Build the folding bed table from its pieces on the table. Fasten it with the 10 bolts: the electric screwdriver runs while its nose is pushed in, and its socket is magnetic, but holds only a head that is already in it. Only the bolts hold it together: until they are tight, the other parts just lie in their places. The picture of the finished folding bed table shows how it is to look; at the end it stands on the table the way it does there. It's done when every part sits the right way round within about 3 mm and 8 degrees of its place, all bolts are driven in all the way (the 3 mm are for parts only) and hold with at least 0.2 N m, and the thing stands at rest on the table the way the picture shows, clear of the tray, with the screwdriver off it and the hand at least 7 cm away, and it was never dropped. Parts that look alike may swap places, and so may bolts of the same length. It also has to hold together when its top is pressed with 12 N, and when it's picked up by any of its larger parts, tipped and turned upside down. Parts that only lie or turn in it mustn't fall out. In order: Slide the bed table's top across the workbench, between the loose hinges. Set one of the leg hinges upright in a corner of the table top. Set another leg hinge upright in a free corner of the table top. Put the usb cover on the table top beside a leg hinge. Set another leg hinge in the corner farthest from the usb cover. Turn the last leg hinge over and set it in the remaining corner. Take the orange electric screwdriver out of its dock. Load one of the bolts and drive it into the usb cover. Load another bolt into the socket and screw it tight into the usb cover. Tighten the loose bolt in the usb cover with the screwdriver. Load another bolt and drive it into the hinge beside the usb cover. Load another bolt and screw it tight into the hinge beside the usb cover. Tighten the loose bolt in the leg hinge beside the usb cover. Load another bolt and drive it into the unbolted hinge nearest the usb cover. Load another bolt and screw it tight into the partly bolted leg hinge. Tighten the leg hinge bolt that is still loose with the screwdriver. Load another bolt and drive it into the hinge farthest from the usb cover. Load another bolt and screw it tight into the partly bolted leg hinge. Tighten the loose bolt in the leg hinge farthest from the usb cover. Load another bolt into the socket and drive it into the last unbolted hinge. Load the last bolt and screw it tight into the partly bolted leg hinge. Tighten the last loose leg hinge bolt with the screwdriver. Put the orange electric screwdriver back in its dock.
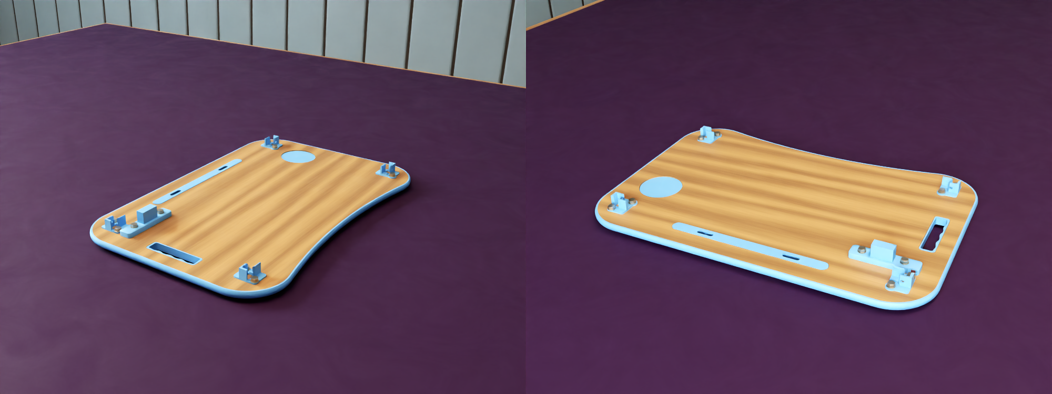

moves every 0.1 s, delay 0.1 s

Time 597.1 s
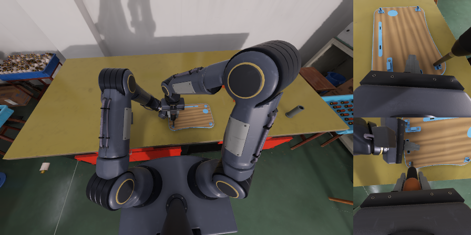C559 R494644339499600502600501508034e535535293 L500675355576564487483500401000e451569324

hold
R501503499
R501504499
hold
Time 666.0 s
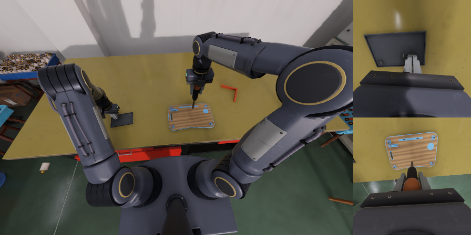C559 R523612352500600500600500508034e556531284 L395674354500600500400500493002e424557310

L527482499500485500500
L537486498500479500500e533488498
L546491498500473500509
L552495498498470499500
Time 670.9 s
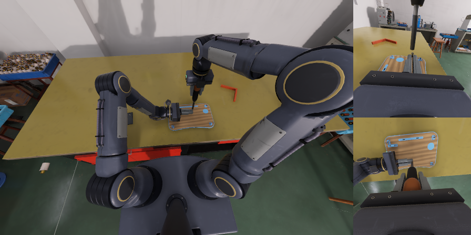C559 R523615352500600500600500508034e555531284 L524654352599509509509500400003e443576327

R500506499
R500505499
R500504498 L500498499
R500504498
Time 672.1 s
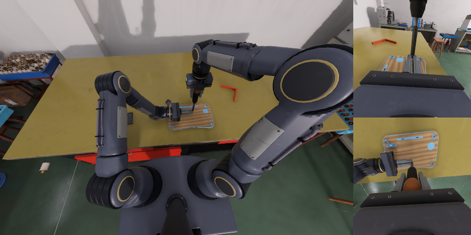C559 R524618352500600500600500508034e555531285 L524653352599509509509500400002e443576327

hold
hold
hold
R500497499
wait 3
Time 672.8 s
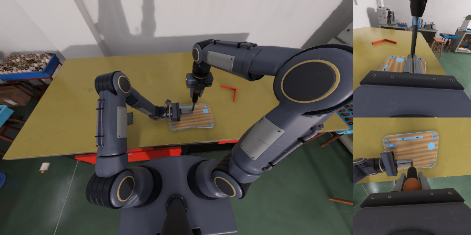C559 R524618352500600500600500508034e555531285 L524654352599509509509500400002e443576327

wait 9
R499499499
R499500499 L500500499500500500515
L500500499500500500507
L500499499
R500499498
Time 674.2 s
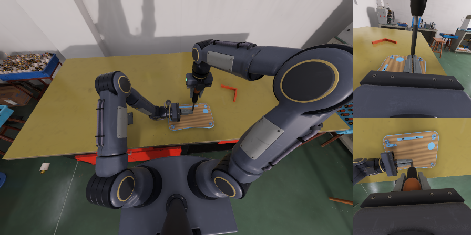C559 R524618352500600500600500508034e555531285 L524654352599509509509500400003e443576327

hold
hold
R500498500
R500495500
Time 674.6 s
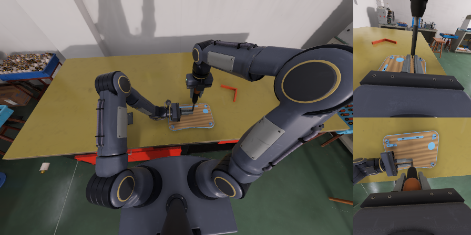C559 R524618352500600500600500508034e555531285 L524654352599509509509500400009e443576327

R500491499
R500489498
R500490498 L500499499500500500497
R501492499 L498501499500500501500
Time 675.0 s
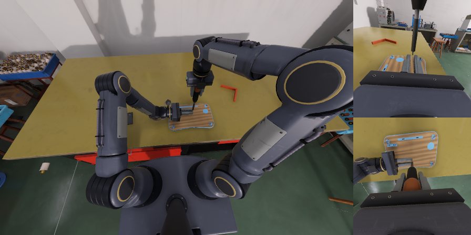C559 R524615352499600500600500508034e556531284 L524654352599509509509500400009e443576327

R504495498 L498503499500501503500
R511499496 L504508500500504509509
R518504493 L514513501500507515497
R527510491 L527518502500509522500e542486491
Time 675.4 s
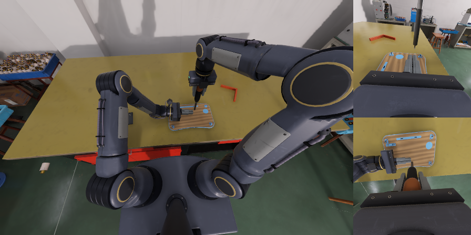C559 R528615351500600501600500508034e559531282 L527657352598522503503500400007e448573326

R535516489 L535522504501511527497
R541519488 L537522505502511527500
R541521489501500500500 L531522505502509523500
R536522490 L522520503502506516500
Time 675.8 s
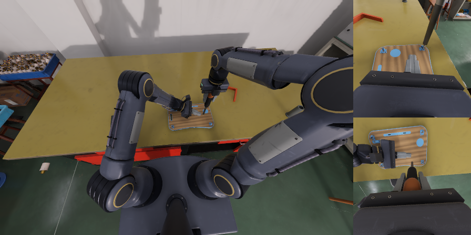C559 R545624346499600501600501508034e565531277 L541668354582556489486500401000e471571320

R530520491 L513518501502504510500
R522517493 L505514500501502505500
R515514495 L502510499
R508509496 L500508499
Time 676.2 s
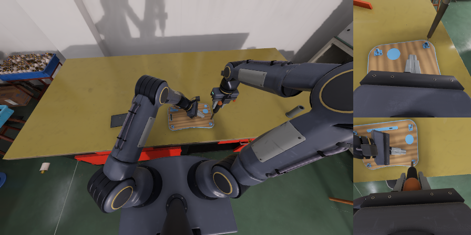C559 R556633343499600501600501508034e567531277 L545674355575564486482500402000e478575319

R503504498 L499505499
R501501499
hold
hold
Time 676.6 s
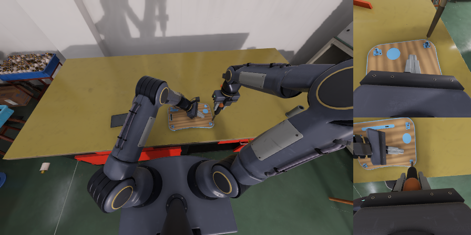C559 R557634343499600501600500508034e567532278 L545674355576563487483500402000e478576320

hold
hold
R499498499501500500500
hold
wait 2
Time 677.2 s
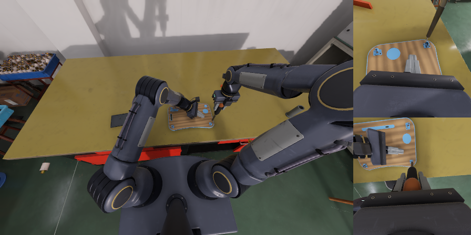C559 R557634343499600502600500508034e567532278 L545674355576563487483500402000e478576320

hold
hold
hold
hold
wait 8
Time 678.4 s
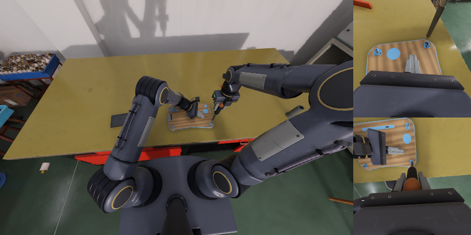C559 R557634343499600502600500508034e567532278 L545674355576563487483500402000e478576320

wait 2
R499500499
R499504499
R500508500
R500510500
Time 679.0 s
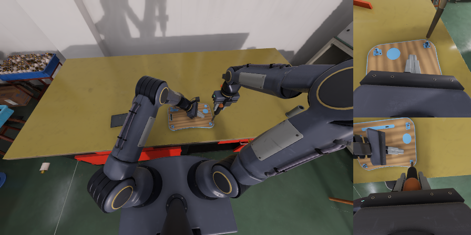C559 R557636343499600502600501508034e567532279 L545674355576563487483500402000e478576320

R500510499
R500508499500500500500
R500505499
R499503499
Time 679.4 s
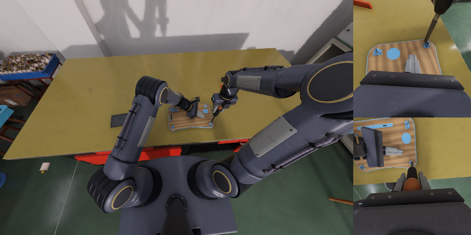C559 R557640343499600502600501508034e566532282 L545674355576563487483500402000e478576320

R499501499
hold
hold
hold
hold
